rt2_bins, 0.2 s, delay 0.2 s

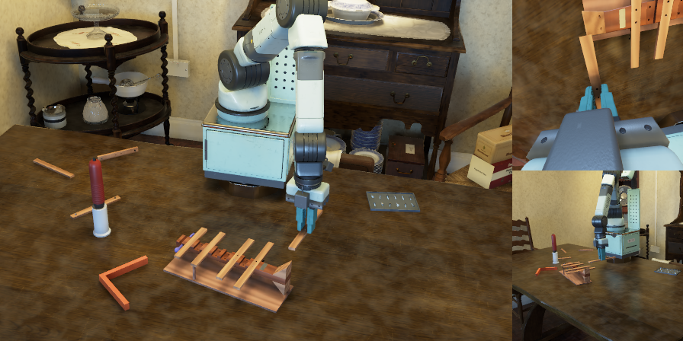R 378 223 137, 1 4 -100, -24 -97 -5, 16. Camera 1684 339 1072, -84 -16 -51, -21 98 4

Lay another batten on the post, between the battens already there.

0 145 97 121 128 128 128 255
